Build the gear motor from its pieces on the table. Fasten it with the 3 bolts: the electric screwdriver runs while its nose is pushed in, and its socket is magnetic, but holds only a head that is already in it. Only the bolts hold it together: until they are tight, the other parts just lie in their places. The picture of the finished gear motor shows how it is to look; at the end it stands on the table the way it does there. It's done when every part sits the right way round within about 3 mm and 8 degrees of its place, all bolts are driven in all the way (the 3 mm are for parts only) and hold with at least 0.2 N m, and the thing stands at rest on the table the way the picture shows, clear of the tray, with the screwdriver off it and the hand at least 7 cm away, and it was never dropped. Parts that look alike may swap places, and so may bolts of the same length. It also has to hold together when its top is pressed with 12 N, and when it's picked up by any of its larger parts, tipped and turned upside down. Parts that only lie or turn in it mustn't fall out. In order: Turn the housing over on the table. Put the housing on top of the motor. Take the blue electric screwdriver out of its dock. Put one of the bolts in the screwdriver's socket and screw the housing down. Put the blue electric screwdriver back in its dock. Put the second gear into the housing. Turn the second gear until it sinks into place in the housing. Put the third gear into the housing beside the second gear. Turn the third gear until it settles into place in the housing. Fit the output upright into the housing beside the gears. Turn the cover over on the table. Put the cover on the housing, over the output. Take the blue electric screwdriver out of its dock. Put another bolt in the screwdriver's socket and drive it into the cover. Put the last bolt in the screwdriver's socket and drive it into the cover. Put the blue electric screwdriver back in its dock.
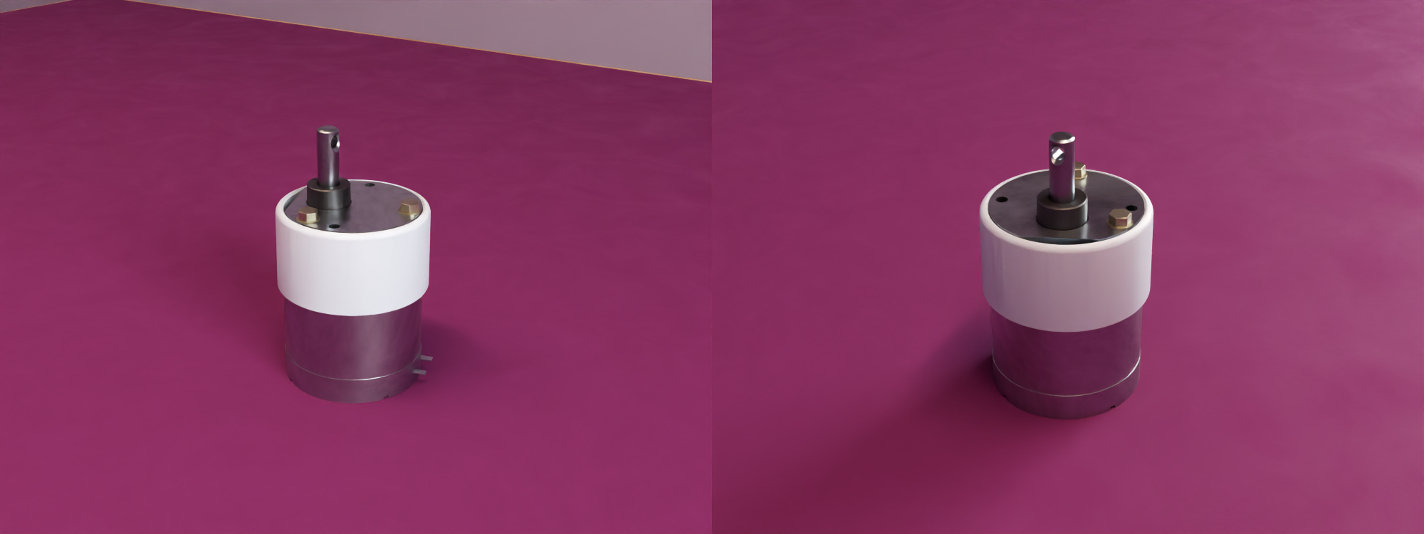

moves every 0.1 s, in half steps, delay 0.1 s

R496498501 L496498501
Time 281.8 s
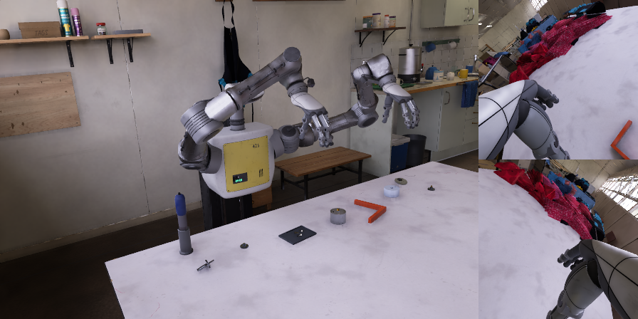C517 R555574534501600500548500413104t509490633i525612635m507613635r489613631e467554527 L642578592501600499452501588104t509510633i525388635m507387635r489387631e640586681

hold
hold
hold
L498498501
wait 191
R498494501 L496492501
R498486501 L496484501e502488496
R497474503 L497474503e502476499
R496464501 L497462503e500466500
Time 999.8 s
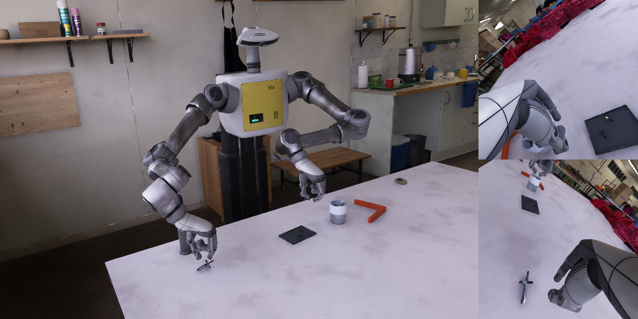C517 R464649495500600501600500497007t516534634i517567635m506547578r489543571e421596578 L556637560501600500427501568002t517463623i519436624m506453580r489457571e614584624

Rm500500502
Rm500500501
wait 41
L501496502
L503492503
L501486504
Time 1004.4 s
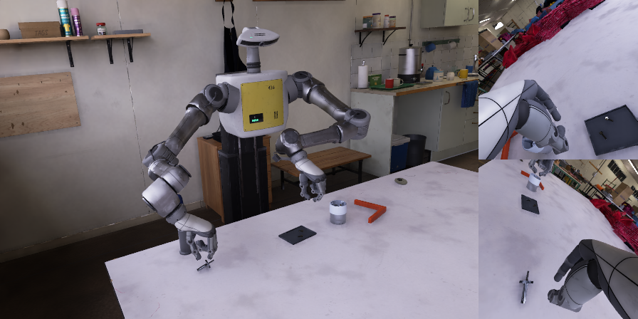C517 R464649495500600501600501497008t516534634i517567636m507547580r489543571e421596578 L556637559501600500427501568002t517463623i519436624m506453580r489457571e614584624

L500482503
L501480502
L501480502
L500484503
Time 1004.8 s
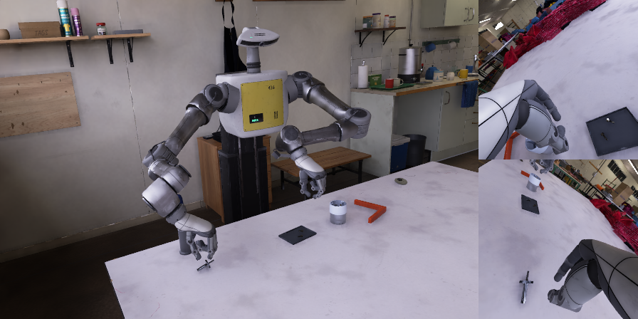C517 R464649495500600501600501497008t516534634i517567636m507547580r489543571e421596578 L556634560501600500427501568002t517463623i519436624m506453580r489457571e615583624

L500490503
hold
hold
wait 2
L500498503 B500499500
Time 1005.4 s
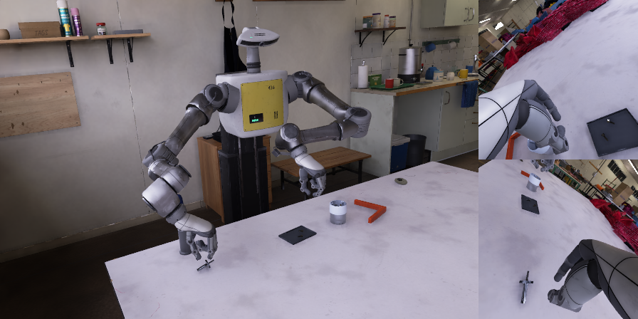C517 R464649495500600501600501497008t516534634i517567636m507547580r489543571e421596578 L556632559501600500427501568002t517463623i519436624m506453580r489457571e615582623

B500495500
B500487500
B500479500
B500472500
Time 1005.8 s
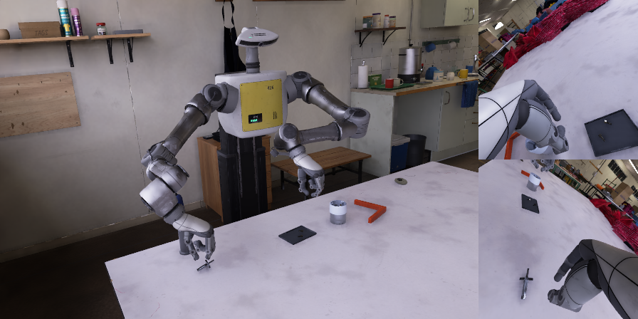C517 R461648493499600501600501497008t516534634i517567636m507547580r489543571e419596577 L553632558501600500427501568002t517463623i519436624m506453580r489457571e612582622

B500465500
B500458500
B500452500
B500447500
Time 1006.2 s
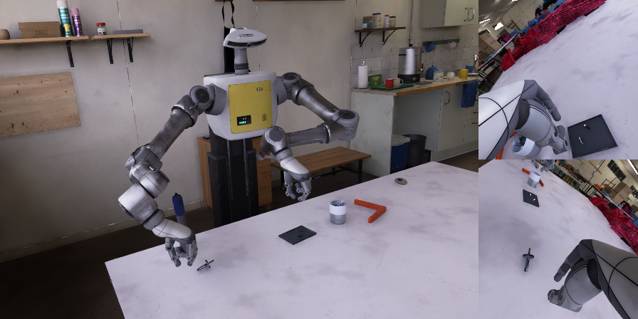C517 R447649486499600501600501497008t516534634i517567636m507547580r489543571e406596570 L539632551501600500427501568002t517463623i519436624m506453580r489457571e600582616

B500443500
B501439500
B501436500
B500434500
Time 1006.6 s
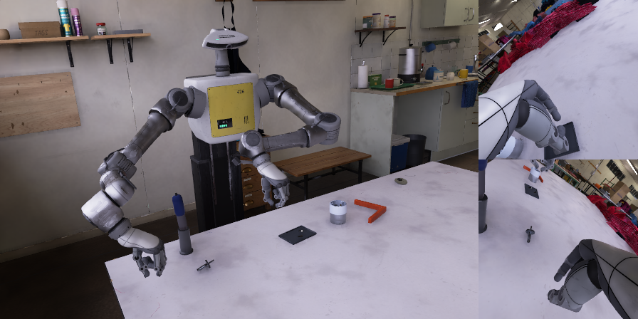C517 R426648475499600501600501497008t516534634i517567636m507547580r489543571e386596560 L518632540501600500427501568002t517463623i519436624m506453580r489457571e579582605

B500433500
B500432500
B500433500
B500435500
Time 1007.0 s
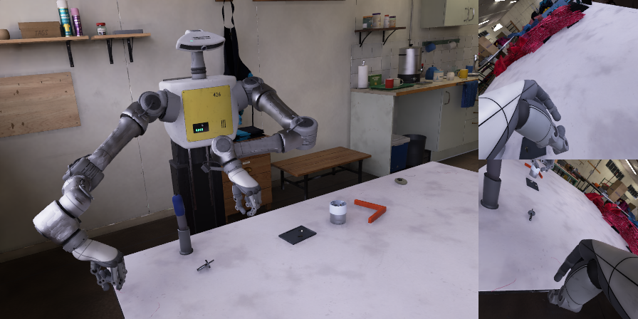C517 R401649462500600501600501497008t516534634i517567636m507547580r489543571e361596547 L493632527501600500427501568002t517463623i519436624m506453580r489457571e555582592

B501439500
B500442500
B500446500
B500452500
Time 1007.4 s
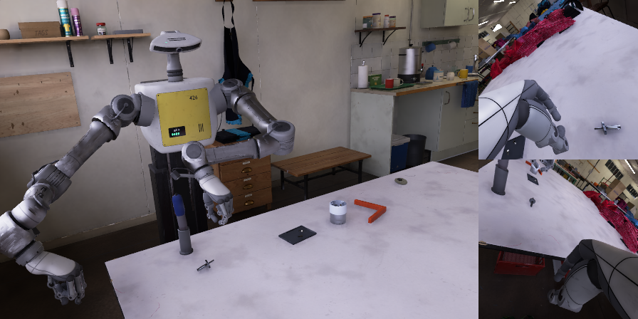C517 R379649450500600501600501497008t516534634i517567636m507547580r489543571e338596535 L471632515501600500427501568002t517463623i519436624m506453580r489457571e532582580

B500457500
B500464500
B500471500
B500478500
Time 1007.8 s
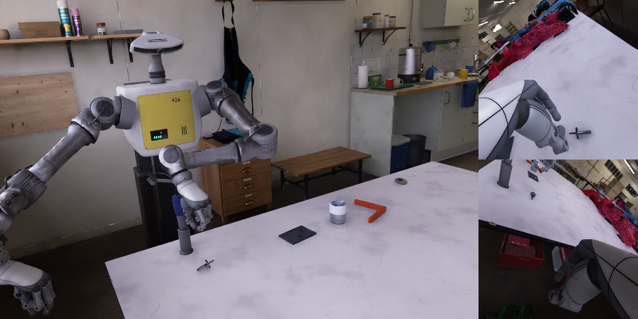C517 R364649442500600501600500497008t516534634i517567636m507547580r489543571e322596526 L456632507501600500427501568002t517463623i519436624m506453580r489457571e516582572

B500486500
B500494500
hold
hold
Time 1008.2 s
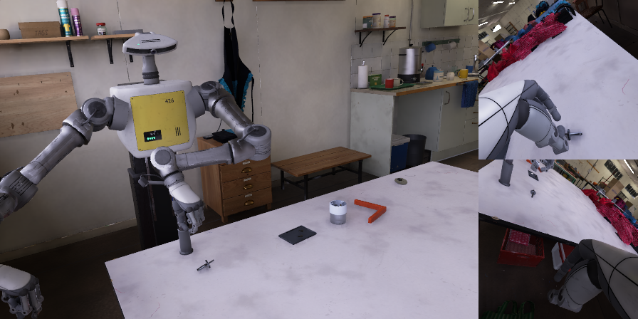C517 R359649440500600501600500497008t516534634i517567636m507547580r489543571e316596524 L451632505501600500427501568002t517463623i519436624m506453580r489457571e511582569

hold
hold
hold
hold
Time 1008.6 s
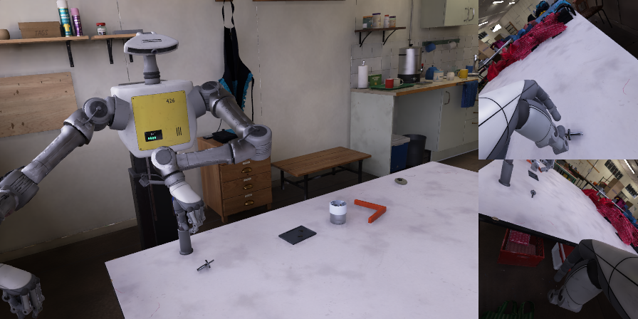C517 R359649440500600501600500497008t516534634i517567636m507547580r489543571e317596523 L452632505501600500427501568002t517463623i519436624m506453580r489457571e510582569

hold
hold
hold
hold
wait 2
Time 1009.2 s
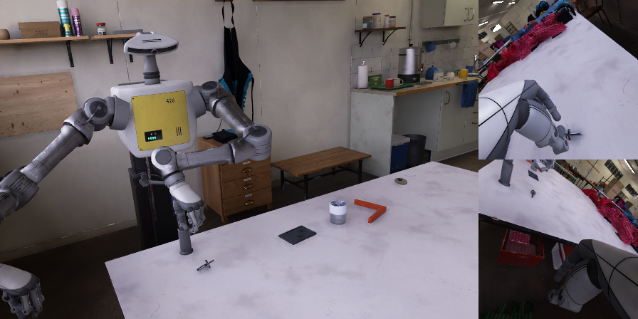C517 R360649440500600501600501497008t516534634i517567636m507547580r489543571e317596523 L452632505501600500427501568002t517463623i519436624m506453580r489457571e510582569

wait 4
L503498503
L510496510500502500500
L524494517500506500500
L544490529500510500500
L563486540500516500500
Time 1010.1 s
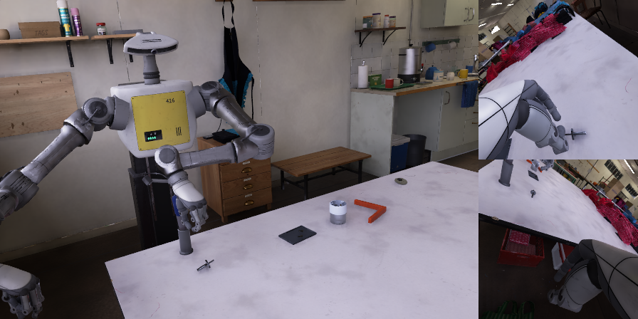C517 R360649440500600501600500497008t516534634i517567636m507547580r489543571e317596523 L455632507501600500429501570002t517463623i519436624m506453580r489457571e513582570

L580482549500520500500e590478558
L591482555500522500500
L595480557500524500500e600466583
L593480559501524502500
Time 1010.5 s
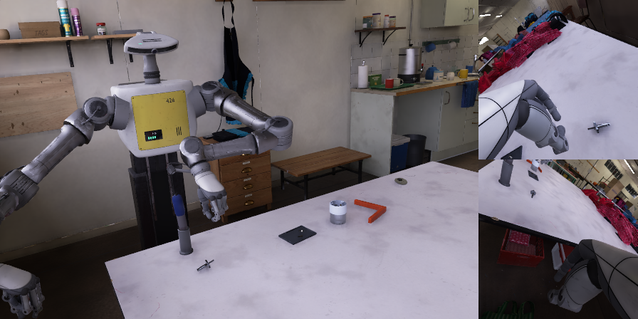C517 R360649440500600501600500497008t516534634i517567636m507547580r489543571e317596523 L471628517501600499440501580002t517463623i519436624m506453580r489457571e531579582

L592478557501524502500
L592478557500524500500e581458604
L592476557500524500500
L594474556501522502500
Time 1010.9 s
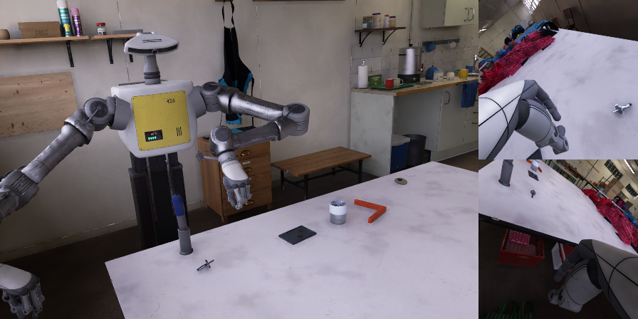C517 R360649440500600501600500497008t516534634i517567636m507547580r489543571e317596523 L490624529501600499455502589002t517463623i519436624m506453580r489457571e549571603

L595476557501522502500e553442624
L596478559500524500500
L596478562500524500500
L597480560500524500500
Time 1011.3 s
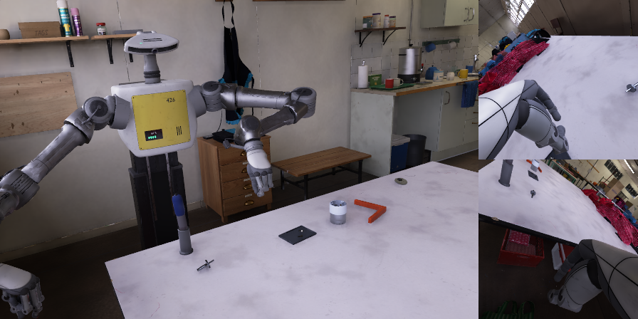C517 R360649440500600501600500497008t516534634i517567636m507547580r489543571e317596523 L510619540501600499471501596002t517463623i519436624m506453580r489457571e561559629

L596478559500524500500
L594478560500524503500
L594476560500522503500
L595476557500522500500
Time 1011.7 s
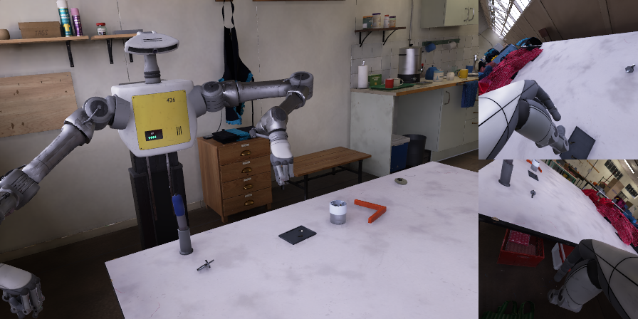C517 R360649440500600501600500497008t516534634i517567636m507547580r489543571e317596523 L529615553500600499488501599002t517463623i519436624m506453580r489457571e563546655

L584478550500520500500
L571482543500518500500
L551486531500512500500
L532492521500508500500
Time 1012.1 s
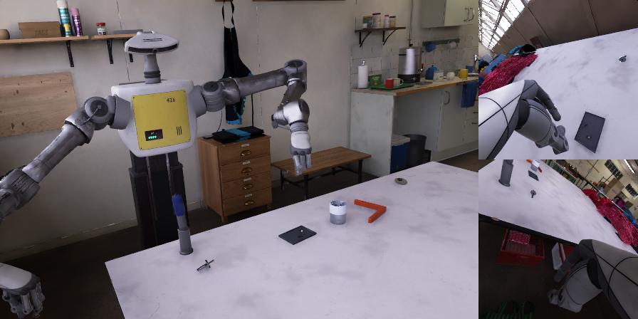C517 R360648441499600501600501497008t516534634i517567636m507547580r489543571e317596523 L546611563500600498502502600002t517463623i519436624m506453580r489457571e560534670

L513496510
L504498505
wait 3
R503498503
R518502506499492498500
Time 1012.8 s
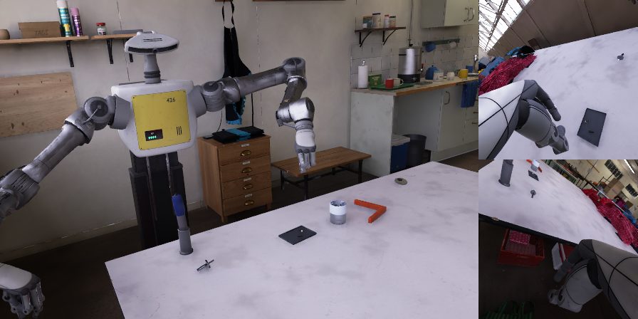C517 R360648440499600501600501497008t516534634i517567636m507547580r489543571e317596523 L549611564500600499504501600002t517463623i519436624m506453580r489457571e559531673

R550510514495476497500
R593520526492456493500e542508479
R635524540488436492500e560504470
R669526557483418485500e578504463
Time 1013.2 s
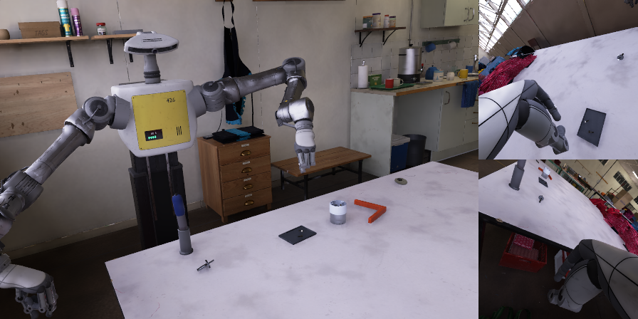C517 R370651443502600498599498514008t516534634i517567636m507547580r489543571e321597522 L549611564500600499504501600002t517463623i519436624m506453580r489457571e559532673

R695524577481402479500e597502461
R707520598480392472500e610498461
R708512615481388467500e618490462
R698504628480386462500e620484468
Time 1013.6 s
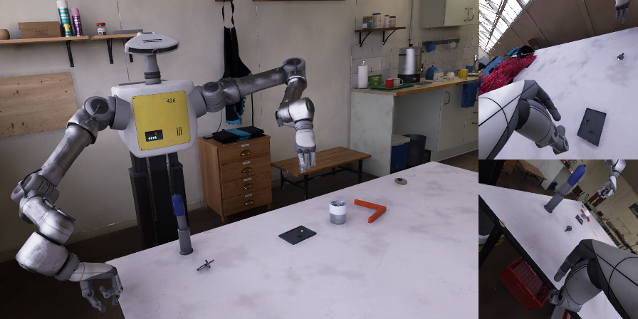C517 R409657458519598492569493572008t516534634i517567636m507547580r489543571e339598515 L549611564500600499504501600002t517463623i519436624m506453580r489457571e559532673

R675500634483390460500e620480473
R646494634489400460500e613476481
R613492625494412467500e601474485
R582492606497426471500e586476492 Le501496492
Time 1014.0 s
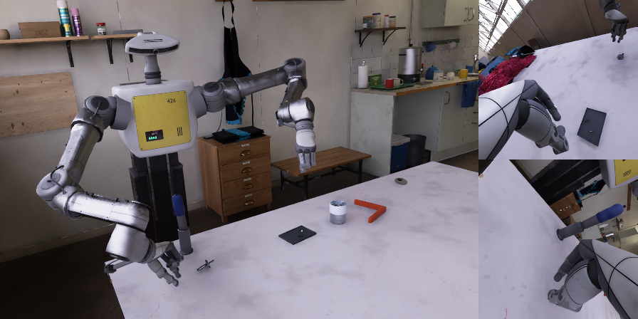C517 R447657485546589506496495600008t516534634i517568636m507547580r489543571e361594509 L549611564500600499504501600002t517463623i519436624m506453580r489457571e559532673

R554494580500444477500e567480495
R531494552500464484500
R513496526
R500498510500496497500
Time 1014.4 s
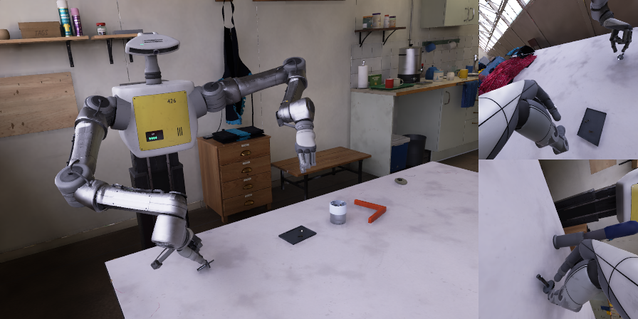C517 R460655503553581526456501590008t516534634i517568636m507547580r489543571e374590508 L549611564500600499504501600002t517463623i519436624m506453580r489457571e559531673

hold
hold
hold
hold
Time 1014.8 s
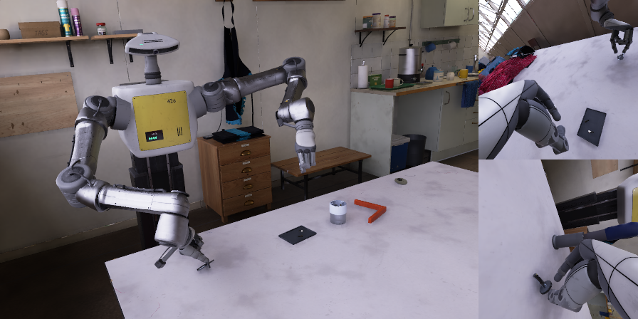C517 R461655505554580527454501589008t516534634i517568636m507547580r489543571e374591508 L549611564500600499504501600002t517463623i519436624m506453580r489457571e559531673

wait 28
R498502501
R497508503e511498501
R495516504500502500500
R495522504
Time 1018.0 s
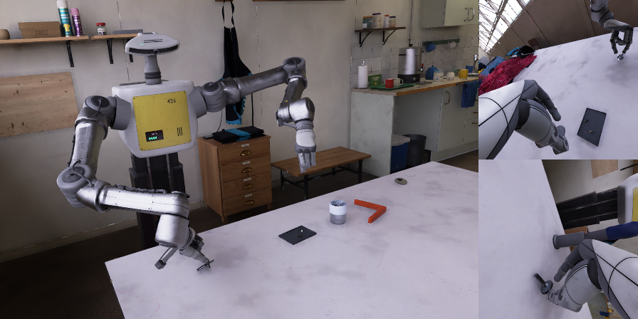C517 R461656505554580527454501589008t516534634i517568636m507547580r489543571e374591508 L549611564500600499504501600002t517463623i519436624m506453580r489457571e559531673

R495526504500502500500
R498522504500502500500
R497514503
R497506503500502500500
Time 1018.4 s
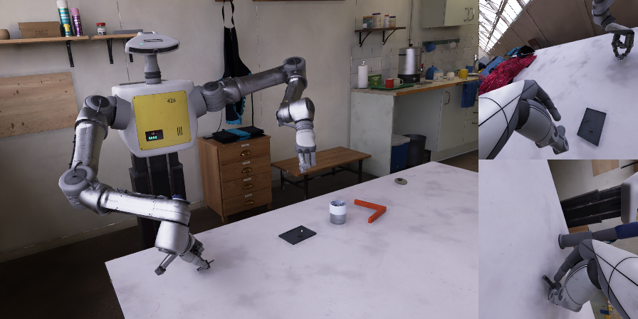C517 R460661505554580526455500589008t516534634i517568636m507547580r489543571e375593510 L549611564500600499504501600002t517463623i519436624m506453580r489457571e559531673

hold
hold
hold
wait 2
R498502501
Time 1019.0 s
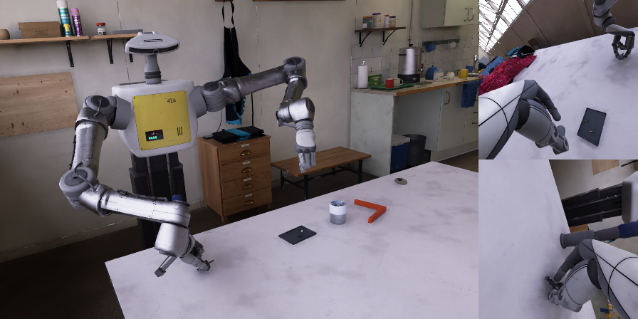C517 R460662505554580526456500590008t516534634i517568636m507547580r489543571e375594510 L549611564500600499504501600002t517463623i519436624m506453580r489457571e559531673

R498504501
R498504501
R497504500
R497506500
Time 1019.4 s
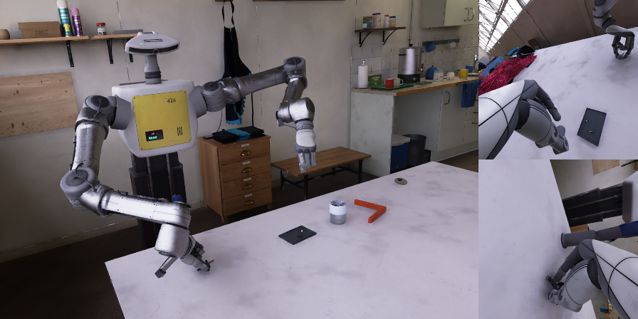C517 R460663505554580526456500590008t516534634i516568636m507547580r489543571e375594510 L549611564500600499504501600002t517463623i519436624m506453580r489457571e559531673

R497508500
R498498501
hold
hold
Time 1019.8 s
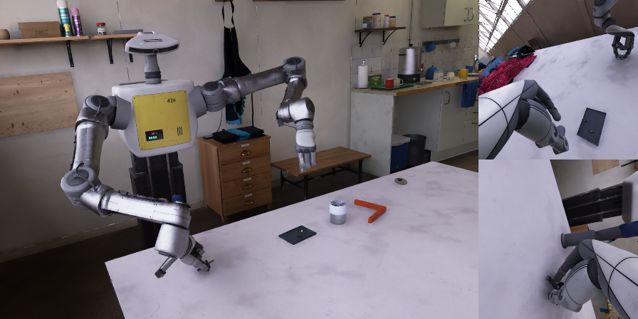C517 R460663505554580526456500590007t516534634i517568636m507547580r489543571e376594510 L549611565500600499504501600002t517463623i519436624m506453580r489457571e559531673

hold
hold
hold
hold
R496500501
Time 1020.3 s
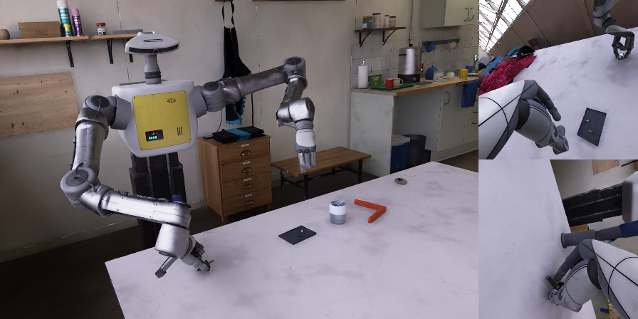C517 R460663505554580526456500590007t516534634i516568636m507547580r489543571e375594510 L549611564500600499504501600002t517463623i519436624m506453580r489457571e559531673

R496504501i500499500
Rt500503500i500496500
Rt501504499i501495499
Rt501511497i502489497m500500497r500500497
Rt501517495i503482494
Rt501515495m500500496r500500497
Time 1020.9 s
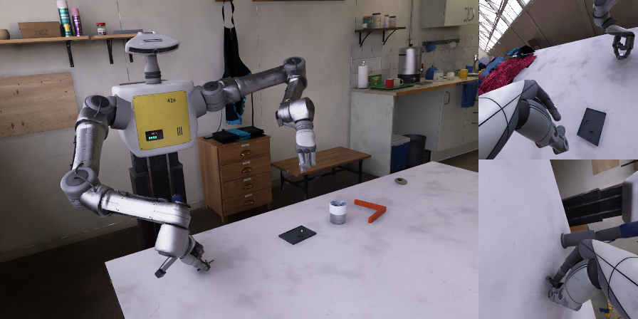C517 R460663506554580526456500590002t517538633i517566635m507547580r489543571e375594510 L549611565500600499504501600002t517463623i519436624m506453580r489457571e559531673

Rt500511497m500500497r500500497
R499504498497502500500t500510497m500500497r500500497
Rt500510497i502485495m500500497r500500497
Rt500510496i503484494m500500497r500501497
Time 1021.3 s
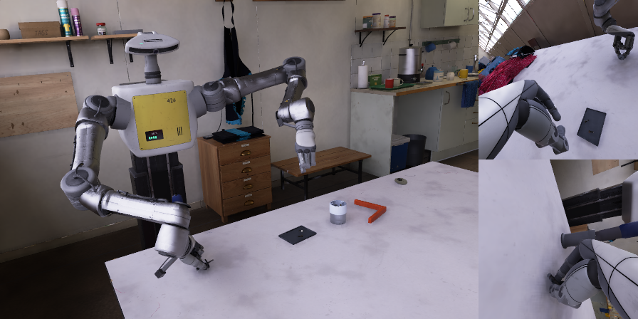C517 R460663505554580526456500590000t517543633i517563635m507547575r489544566e375594510 L549611565500600499504501600002t517463623i519436624m506453580r489457571e559531673

R498502501t500511496m500500497r500501497
R500498500t500511496m500500497r500501497
R499494498t500511496m500500497r500501497
R499486498t500511496m500500497
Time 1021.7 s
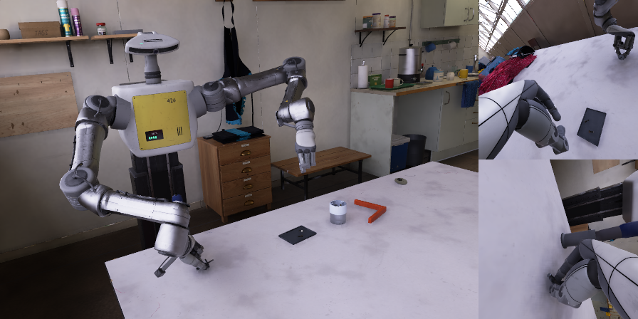C517 R460663505554580525457501590000t517543633i517562635m507548572r489545563e375594510 L549611564500600499504501600002t517463623i519436624m506453580r489457571e559531673

R498476501t500512496i502484494m500501497r500501499
R497468503t500512496r500501499
R497462503t500512496
R498466501t501513495i503485494
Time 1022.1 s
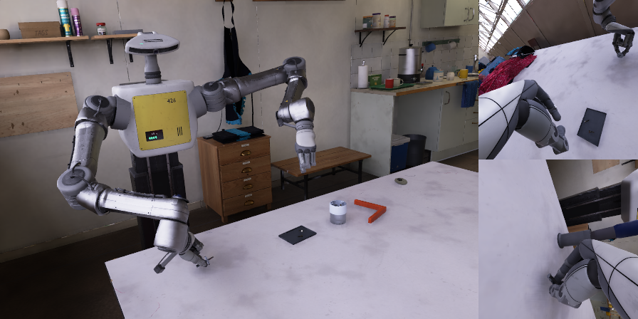C517 R460659505554580525457501590000t517542633i517561635m507548568r489546561e373593509 L549611564500600499504501600002t517463623i519436624m506453580r489457571e559531673

R498474501t501513495
R498486501t501513495
Rt501513495
Rt501513495
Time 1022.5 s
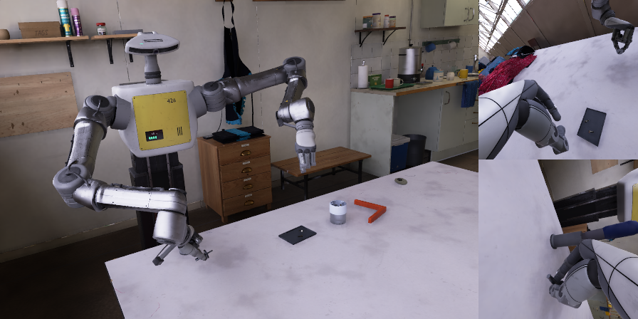C517 R460654505554580525457501590000t517542633i518561635m507549568r489546560e372591508 L549611564500600499504501600002t517463623i519436624m506453580r489457571e559531673

Rt501513495
Rt501513495
Rt501513495
Rt501513495
Rt501513495
Rt501513495
Rt501513495
Rt501513495
Rt501513495
Rt501513495
Rt501513495
Rt502513495
Rt502513495
Rt502513496
Rt502513496
Rt502513495
Rt502513495
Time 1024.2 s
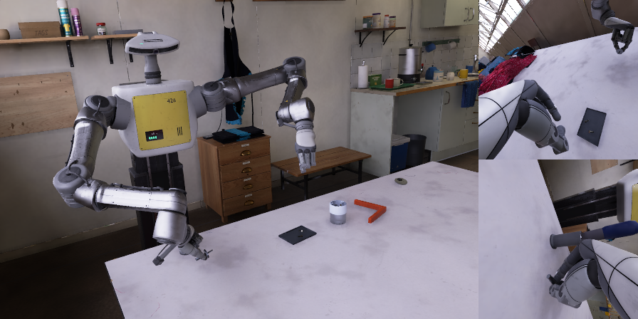C517 R461654505554580525457501590000t517542633i518561635m507549568r489546560e372591508 L549611564500600499504501600002t517463623i519436624m506453580r489457571e559531673

Rt502513495
Rt502513495
Rt502513495
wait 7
Ri502486494
hold
hold
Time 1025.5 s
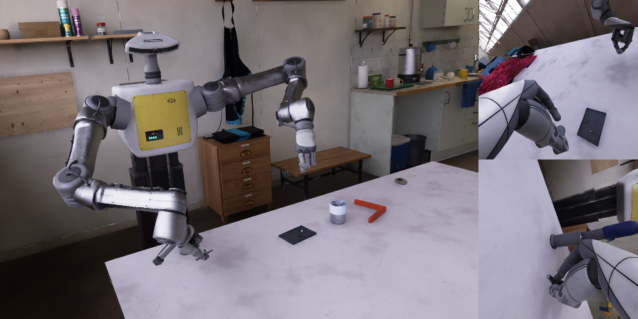C517 R461654505554580525457501590000t517542633i518561635m507549568r489546560e372591508 L549611564500600499504501600002t517463623i519436624m506453580r489457571e559531673

Ri501486495
hold
hold
R496496501
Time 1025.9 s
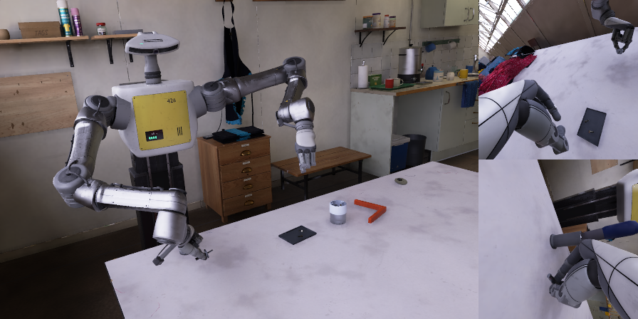C517 R461654505554580525457501590000t517543633i517562635m507549568r489546560e372591508 L549611564500600499504501600002t517463623i519436624m506453580r489457571e559531673

R496492501
R498486501
R498480501
R498478501
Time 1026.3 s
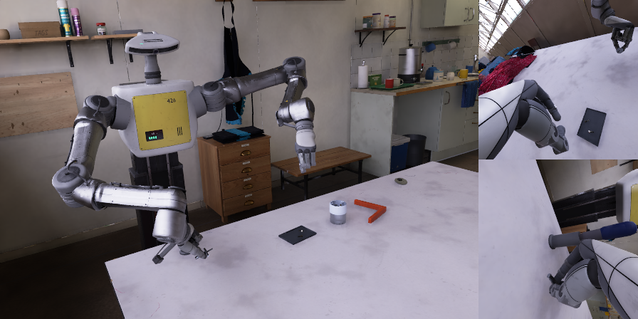C517 R461652505554580525457501590000t517543633i517562635m507549568r489546560e371590508 L549611564500600499504501600002t517463623i519436624m506453580r489457571e559531673

R496480501
R496482501e503488495
hold
hold
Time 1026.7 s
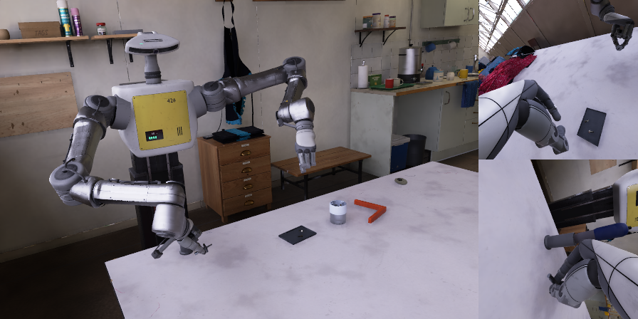C517 R460649505554580525457501590000t517543633i517562635m507549568r489546560e370588507 L549611564500600499504501600002t517463623i519436624m506453580r489457571e559531673

hold
R498498501
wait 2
B500504500
B499512500
